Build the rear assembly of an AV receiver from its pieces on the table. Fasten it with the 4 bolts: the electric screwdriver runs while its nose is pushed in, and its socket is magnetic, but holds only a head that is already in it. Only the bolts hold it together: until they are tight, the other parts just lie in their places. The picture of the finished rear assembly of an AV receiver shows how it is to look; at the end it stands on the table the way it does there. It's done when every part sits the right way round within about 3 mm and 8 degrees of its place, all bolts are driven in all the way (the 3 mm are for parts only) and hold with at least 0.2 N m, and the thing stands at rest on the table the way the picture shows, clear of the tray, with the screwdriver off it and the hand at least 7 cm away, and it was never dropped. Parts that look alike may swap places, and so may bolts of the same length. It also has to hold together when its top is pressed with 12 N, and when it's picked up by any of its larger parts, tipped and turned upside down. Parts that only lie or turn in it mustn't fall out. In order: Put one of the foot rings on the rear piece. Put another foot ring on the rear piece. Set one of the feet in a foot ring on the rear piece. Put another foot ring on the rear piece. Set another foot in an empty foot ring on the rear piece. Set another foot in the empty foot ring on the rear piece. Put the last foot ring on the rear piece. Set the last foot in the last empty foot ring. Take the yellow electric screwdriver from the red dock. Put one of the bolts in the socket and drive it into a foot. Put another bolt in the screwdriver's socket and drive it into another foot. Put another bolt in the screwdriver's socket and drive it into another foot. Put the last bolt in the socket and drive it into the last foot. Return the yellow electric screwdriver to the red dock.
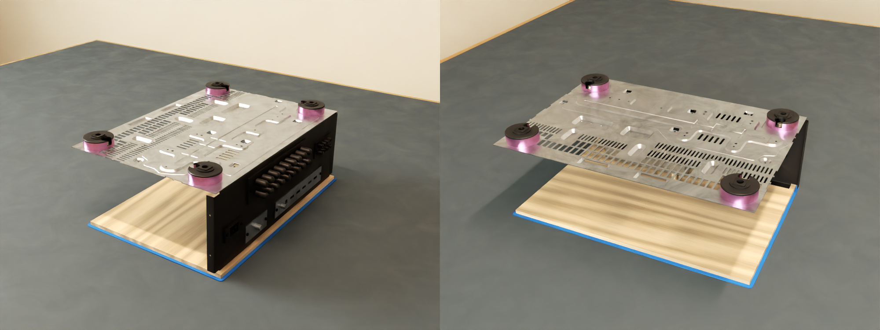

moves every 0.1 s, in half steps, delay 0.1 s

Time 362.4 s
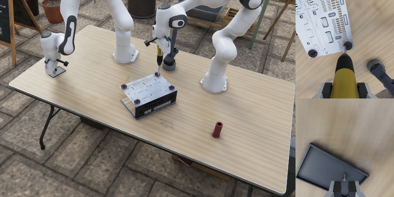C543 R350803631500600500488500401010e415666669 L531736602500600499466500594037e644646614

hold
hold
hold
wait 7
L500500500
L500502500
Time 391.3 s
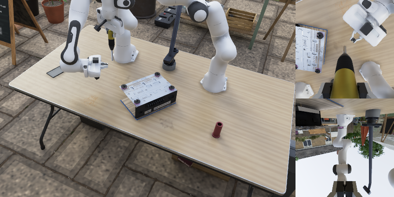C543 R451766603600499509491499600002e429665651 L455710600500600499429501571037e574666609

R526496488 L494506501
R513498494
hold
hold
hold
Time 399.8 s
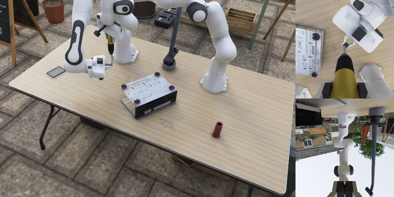C543 R455765601600499509491500600002e431664651 L455718602500600499429501571037e575666609

R500498500500500500540
R500500500500500500538
hold
hold
hold
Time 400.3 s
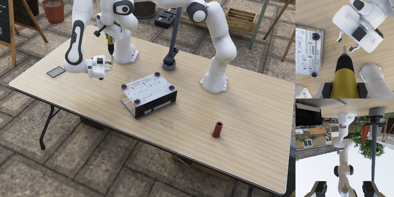C543 R455765601600499509491500600056e431664651 L455719602500600499429501571037e575666609

hold
R489500500 L504486498
R475500498 L509472496
R463500495494500507500 L531468490500502500500
R459502492486500517500 L558476483500506500500
R458500490476498530500 L583486476500510500500
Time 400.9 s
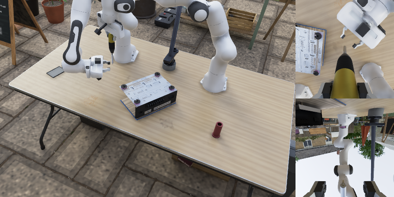C543 R450765601600503509491502600056e430664652 L459714600500600499430501572037e581661609

R463498490471496537500 L597492472500514500500
R467496491467492543500 L605498470500516500500
R469498490467490543500 L608502471501516497500
R470494487470488544500 L608506471501514497500
R468492488470486544500 L607508469499514498500
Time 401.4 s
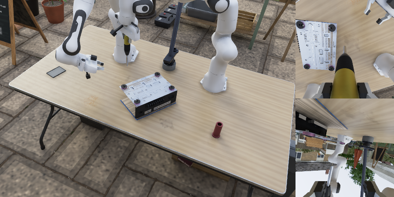C543 R440765598592539509480525595056e440655660 L485714593500600500441500581037e607648610

R468490488470484544500 L606510467499516498500
R468492488472482545500 L606512467499516498500
R471492485474480545500 L605514470499514498500
R471490485474478545500 L603516471500514500500
R471490485477476546500 L601520472501516497500e586502505
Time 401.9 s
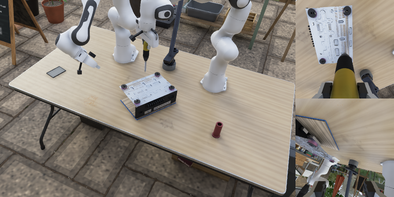C543 R432763595570571508456535583056e450649667 L511717585499600499452501588037e627645612

R470490483479476547500 L601520470501516497500
R470490483481474546500 L599522471499514498500
R470488483483474545500 L595524472500512500500
R470488483486472546500 L582526478500508500500
R470490483488472547500 L565526484
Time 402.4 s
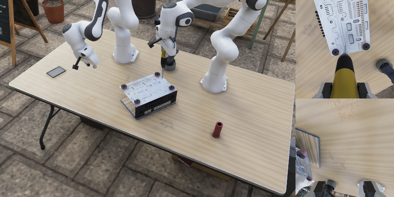C543 R424760590535594504426525562056e459646674 L537724578499600500465500594037e649647615

R472488482491474544500 L545524488499500498500
R472486482494478536500 L529522491
R474486481497486523500 L517518494
R475486483499492512500 L508512499
R482490489 L502506499
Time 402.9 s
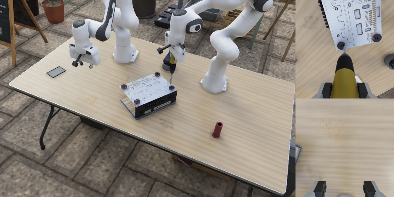C543 R417756585502600502410501543056e463646677 L549731575500600500466500594037e657649617

hold
hold
hold
L500498500
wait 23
L500504500
L501510497
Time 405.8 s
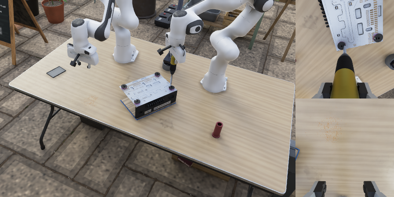C543 R414755584500600501409499542056e462646676 L549732575500600499466500594037e657649617

L501512497
L499508498
L500506500
L500506500
hold
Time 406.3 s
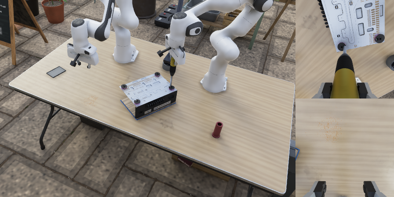C543 R414755584500600501409499542056e462646676 L549735574500600499466500594037e656649617

L500500500
L500500500
L498500501
hold
L497496499
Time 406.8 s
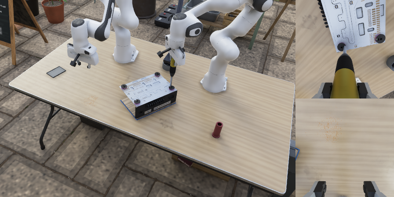C543 R414755584500600501409499542056e462646676 L549736574500600500466500594037e656649617

L499498498
L501498497
L503498497
L504498498
hold
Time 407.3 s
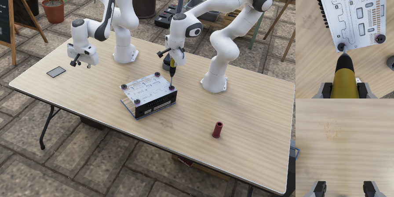C543 R414755584500600501409499542056e462646676 L549736574500600500466500594037e656649617

L501498502
L499498503
L500498504
L497498503
hold
